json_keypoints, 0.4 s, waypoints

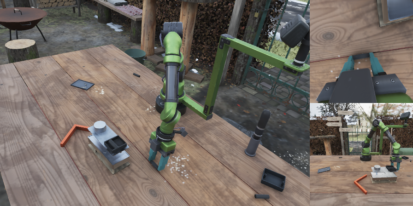R 315 280 27, 18 0 -98, 2 -100 0, 49. Camera 760 763 756, -53 -63 -56, -79 60 7
{"arm": {"points": [293.1, 279.7, 145.1, 314.4, 314.3, 27.1, 315.6, 245.6, 27.2]}}

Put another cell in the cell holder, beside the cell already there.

{"arm": {"points": [339.0, 245.2, 263.3, 351.6, 274.9, 144.1, 353.7, 216.2, 144.1]}}
